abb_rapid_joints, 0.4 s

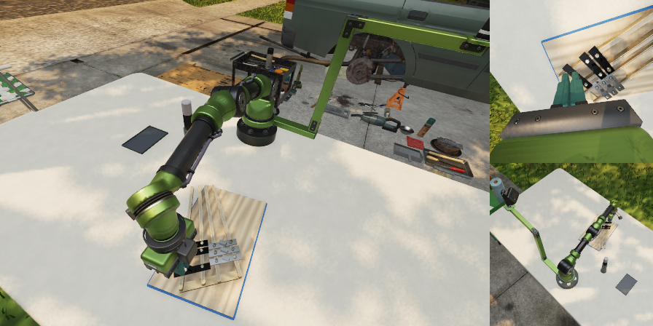R joints -5 70 14 28 -40 99 -115, 604 101 66, 0 6 -100, -99 -10 0, 6. Camera 721 275 562, -66 -29 -69, -47 88 8
MoveAbsJ [-4.7,70.1,14.3,28.0,-40.0,98.9,-115.4], vmax, fine, tool0;
g_MoveTo 6.0;

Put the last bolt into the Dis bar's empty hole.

MoveAbsJ [-3.4,69.8,14.7,30.0,-39.3,96.6,-115.1], vmax, fine, tool0;
g_MoveTo 0.0;
